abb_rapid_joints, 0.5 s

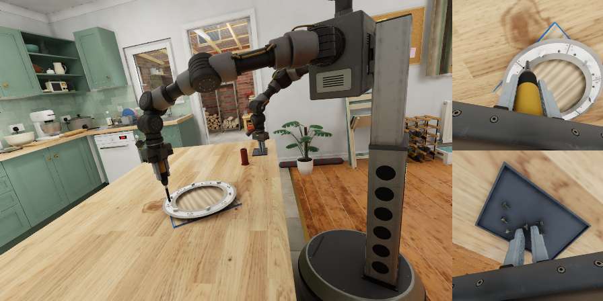R joints 81 1 -129 64 -53 7 -97, 555 -110 16, -1 -5 -100, 97 -25 0, 12. L joints 88 45 -126 36 -65 29 -93, 556 632 145, -1 0 -100, 0 -100 0, 30. Torso joints 799. Base. Camera -186 1061 440, 65 -71 -28, -76 -63 -15
T_ROB_R: MoveAbsJ [80.6,0.9,-129.2,64.4,-53.4,6.9,-96.7], vmax, fine, tool0;
T_ROB_R: g_MoveTo 11.9;
T_ROB_L: MoveAbsJ [87.8,45.4,-125.9,35.8,-64.7,28.7,-92.7], vmax, fine, tool0;
T_ROB_L: g_MoveTo 30.2;
Set_torso [799.2];
Set_base [0.0,0.0,0.0];

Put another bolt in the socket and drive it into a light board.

T_ROB_R: MoveAbsJ [80.7,0.6,-128.5,63.9,-54.2,6.8,-101.3], vmax, fine, tool0;
T_ROB_R: g_MoveTo 7.0;
T_ROB_L: MoveAbsJ [88.7,46.1,-125.5,37.3,-65.4,27.8,-92.6], vmax, fine, tool0;
T_ROB_L: g_MoveTo 1.3;
Set_torso [794.8];
